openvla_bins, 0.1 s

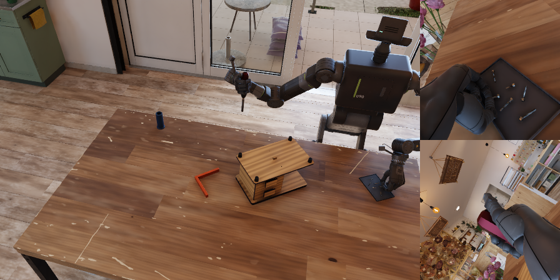R 206 -268 1574, 79 14 -60, -59 44 -68, 0, tips 64 97 78, 21 40 86, 5 32 74, -10 30 69, -29 42 75. L 836 232 1650, -27 70 66, 2 -68 73, 0, tips 18 -41 105, 19 -52 106, 6 -44 67, -10 -42 60, -22 -40 54. Base. Camera 2065, -1 -73 -69

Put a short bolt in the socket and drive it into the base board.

128 128 128 128 128 128 0 128 128 128 128 128 128 128 128 128 128 128 128 128 128 128 128 128 128 128 128 128 0 128 131 129 128 126 130 128 128 129 128 129 129 128 128 128 128 128 128
